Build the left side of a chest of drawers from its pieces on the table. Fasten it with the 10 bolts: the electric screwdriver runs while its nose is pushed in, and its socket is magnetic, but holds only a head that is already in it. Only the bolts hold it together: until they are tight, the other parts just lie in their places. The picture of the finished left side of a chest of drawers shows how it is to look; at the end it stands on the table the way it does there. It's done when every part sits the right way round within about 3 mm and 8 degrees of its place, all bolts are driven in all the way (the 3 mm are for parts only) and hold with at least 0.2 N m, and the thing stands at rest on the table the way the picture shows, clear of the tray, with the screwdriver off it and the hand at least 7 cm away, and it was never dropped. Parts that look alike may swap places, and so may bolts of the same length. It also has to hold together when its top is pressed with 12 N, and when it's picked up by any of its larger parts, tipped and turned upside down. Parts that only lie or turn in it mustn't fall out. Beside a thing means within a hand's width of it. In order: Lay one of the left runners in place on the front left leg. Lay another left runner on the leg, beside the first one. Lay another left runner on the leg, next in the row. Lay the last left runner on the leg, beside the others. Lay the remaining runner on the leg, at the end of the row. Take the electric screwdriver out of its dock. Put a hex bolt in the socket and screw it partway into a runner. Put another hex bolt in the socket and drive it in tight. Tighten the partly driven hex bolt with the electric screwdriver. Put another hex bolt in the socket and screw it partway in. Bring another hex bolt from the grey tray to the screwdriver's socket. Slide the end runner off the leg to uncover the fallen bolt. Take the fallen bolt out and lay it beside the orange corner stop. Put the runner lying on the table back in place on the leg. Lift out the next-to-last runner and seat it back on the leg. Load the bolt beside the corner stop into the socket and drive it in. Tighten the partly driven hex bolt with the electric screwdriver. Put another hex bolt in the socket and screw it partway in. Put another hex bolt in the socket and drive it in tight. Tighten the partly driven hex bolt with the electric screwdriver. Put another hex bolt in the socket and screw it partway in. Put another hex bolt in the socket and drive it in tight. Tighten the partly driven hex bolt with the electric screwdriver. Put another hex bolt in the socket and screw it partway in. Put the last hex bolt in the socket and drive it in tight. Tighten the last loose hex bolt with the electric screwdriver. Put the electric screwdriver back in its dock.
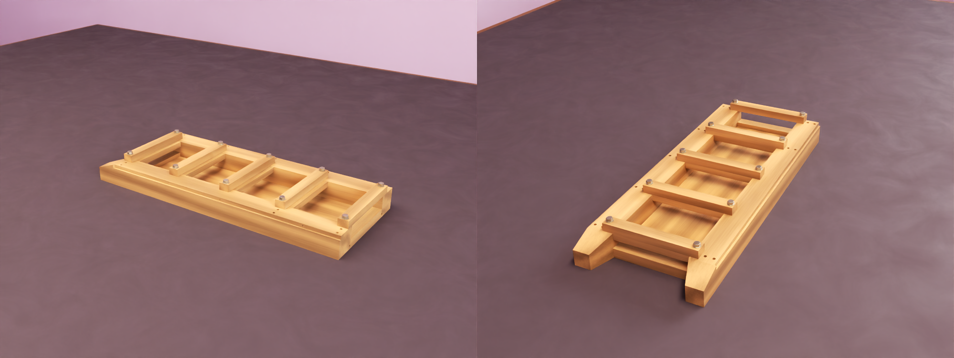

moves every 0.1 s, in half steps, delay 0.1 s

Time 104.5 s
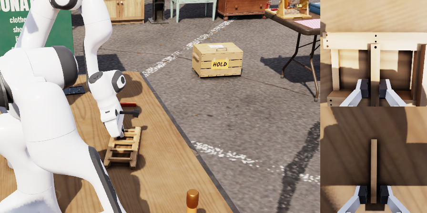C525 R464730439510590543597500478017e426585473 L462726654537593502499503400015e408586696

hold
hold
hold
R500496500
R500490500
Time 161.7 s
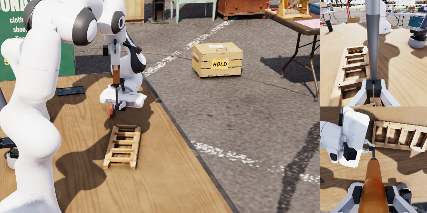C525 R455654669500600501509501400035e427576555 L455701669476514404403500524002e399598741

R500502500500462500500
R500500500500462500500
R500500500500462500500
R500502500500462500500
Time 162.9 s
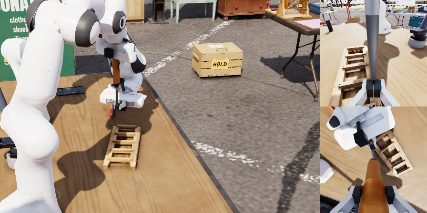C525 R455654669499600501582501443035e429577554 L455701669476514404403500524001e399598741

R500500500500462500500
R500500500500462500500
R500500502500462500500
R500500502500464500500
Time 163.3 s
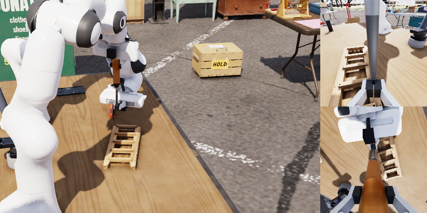C525 R455654669499600501595501470035e430577554 L455701669476514404403500524002e399598741

R502502500500482500500
R500502500500504500500
R500502500500512500500
hold
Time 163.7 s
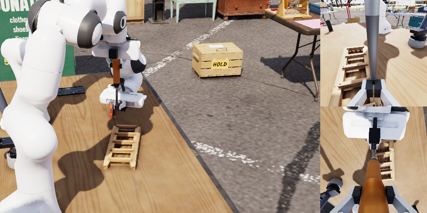C525 R455654669499600500597501478035e430577554 L455701669476514404403500524002e399598741

hold
hold
Re485496503
hold
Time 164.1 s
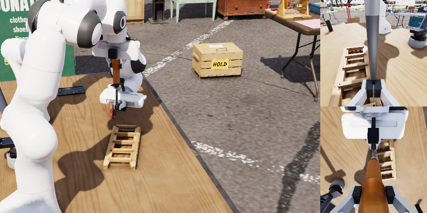C525 R455654669499600501597501476035e429577555 L455701669476514404403500524002e399598741

R498500500
R500498500
R500496500
R500496500
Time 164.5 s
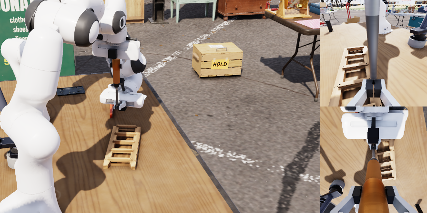C525 R455653669499600501597501476035e428577555 L455701669476514404403500524002e399598741

hold
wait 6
R500492500
R500484500
R502476502
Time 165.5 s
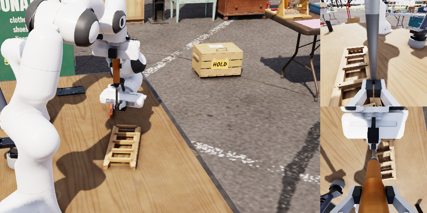C525 R455653669499600501597501476035e428577555 L455701669476514404403500524002e399598741

R501472504
R501480504
R499490504
hold
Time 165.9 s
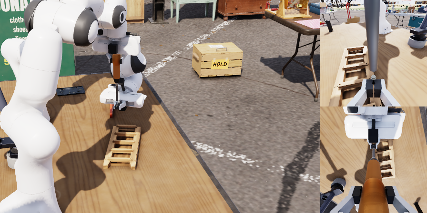C525 R456648670499600501597501476035e427577555 L455701669476514404403500524002e399598741

R500498500
hold
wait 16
R500504498
R499518496
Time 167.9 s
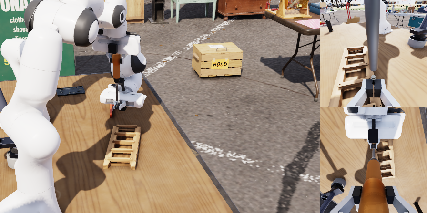C525 R455649670499600501597501476035e427577555 L455701669476514404403500524002e399598741

R499524496
R498518498
R500508500
R500506500
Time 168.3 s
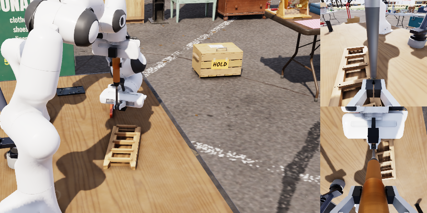C525 R455653669499600501597501476035e428577555 L455701669476514404403500524002e399598741

R500504500
R500502500
R500502500500506500500
R500502500500522500500
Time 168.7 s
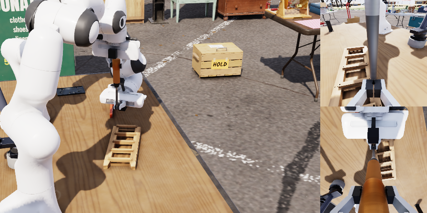C525 R455654669499600501597501475035e428577555 L455701669476514404403500524002e399598741

R500500500500534500500
R500500500500538500500
R500500500500538500500
R500500500500538500500
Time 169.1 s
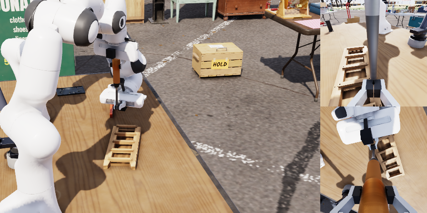C525 R455654669499600501586501449035e427577555 L455701669476514404403500524001e399598741

R500500500500538500500
R500500500500538500500
R498500500500538500500
R498500500500538500500
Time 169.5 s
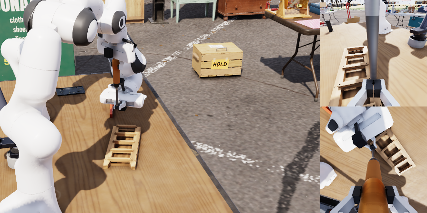C525 R455654669499600500567501426035e426577555 L455701669476514404403500524002e399598741

R500500500500538500500
R500500500500538500500
R500500500500538500500
R500500500500538500500
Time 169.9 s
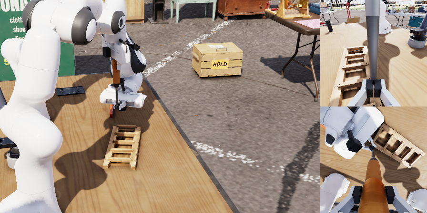C525 R455654669500600500543500410035e426577555 L455701669476514404403500524002e399598741

R500500500502538500500
R500500500500538498500
R500500500500536498500
R502498500500536500500
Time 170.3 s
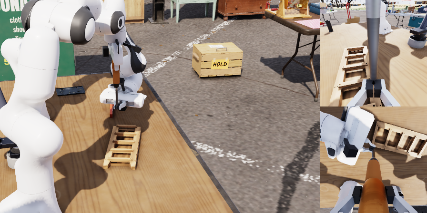C525 R455654669500600501515501401035e425576555 L455701669476514404403500524002e399598741

R500498500500528500500
R498498500500506498500
R500498500500490498500
R502498500
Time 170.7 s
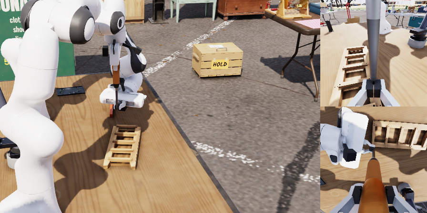C525 R455654669500600501507501400035e425576555 L455701669476514404403500524002e399598741

R502498500500498500500
hold
hold
Re489498502
hold
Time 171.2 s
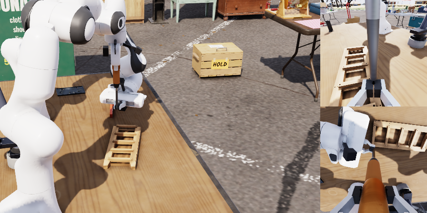C525 R455654669500600501508501400035e424576556 L455701669476514404403500524002e399598741

hold
R500498500
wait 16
L500500500500500500514
L500500500500500500508
hold
L499500504
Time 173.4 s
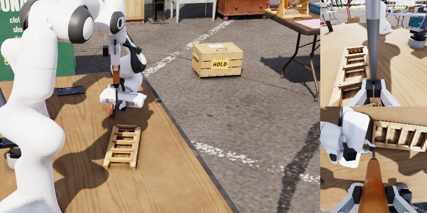C525 R455654669500600501508501400035e424576556 L455701669476514404403500524002e399598741

L502498511500500500507
L505500527504500503500
R500500498 L507504546507500503500
R502502490 L508508565515498507500
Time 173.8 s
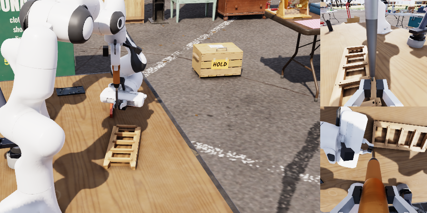C525 R455654669500600501508501400035e423576556 L455701674476515404403498524008e398597741

R507502477 L505512578520496510500
R512506458 L501514590528494514500
R518510438 L496516597533494517500
R524512419 L489514600535492517500
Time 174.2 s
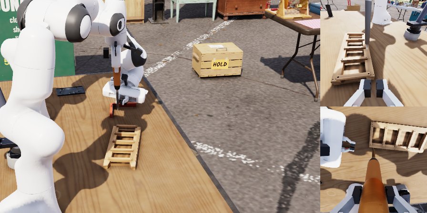C525 R457656663500600501508501400035e421573550 L456704691478529407403486519008e394592739

R524512405 L483514601537490517500e474472485
R528516399 L477514599538488515500
R528518399 L471514596538488515500
R529518402 L465516595538486515500
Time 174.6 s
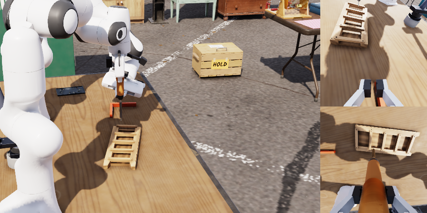C525 R463659642500600502508501400035e413568538 L452707713480551416405470504008e389586735

R529516404 L459516596538484515500
R533516403 L456516593538484513500
R533518403 L452514589539482512500
R528520408 L447516585537482511500
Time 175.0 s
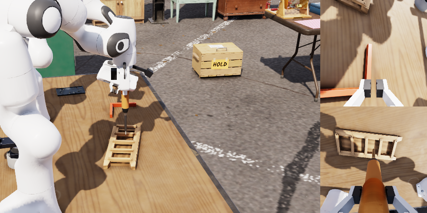C525 R470663621501600501508501400035e405567529 L443710733484570430409462483008e384581731

R521522412 L439518584537480509500
R514524427 L436520579537478509500
R508524447 L432518577537476507500
R504524470 L429518574537476507500
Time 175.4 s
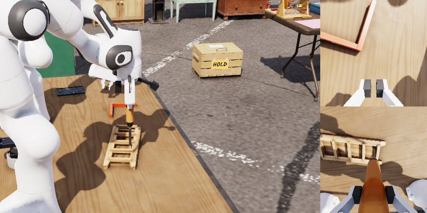C525 R474669604500600501508501400035e401566523 L430714751489585448417463458008e379577727

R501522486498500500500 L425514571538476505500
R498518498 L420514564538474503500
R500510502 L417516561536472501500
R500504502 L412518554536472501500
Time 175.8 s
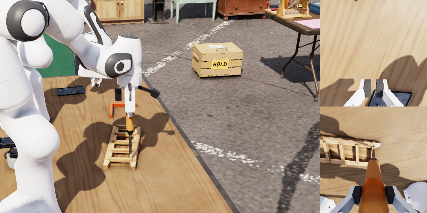C525 R474673601501600500508500400035e402566524 L413717766494595470429475434008e373574724

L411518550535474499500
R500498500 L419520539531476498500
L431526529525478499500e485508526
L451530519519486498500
